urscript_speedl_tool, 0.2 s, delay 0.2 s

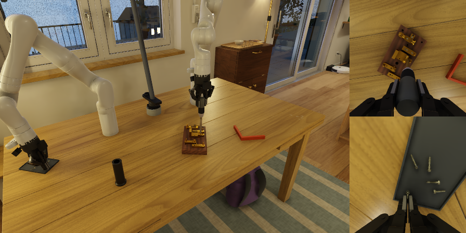R -619 657 774, 22 98 -3, -4 4 100, 2. L 119 456 984, 0 100 -2, 90 1 43, 31. Camera 687, -1 48 88, 100 3 0

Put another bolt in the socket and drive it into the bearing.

speedl(in_tool([0.000, 0.000, 0.000, 0.00, 0.00, 0.00]), a=5) # right
rq_move(255) # right
speedl(in_tool([0.011, 0.009, -0.001, 0.00, 0.00, 0.00]), a=5) # left
rq_move(255) # left
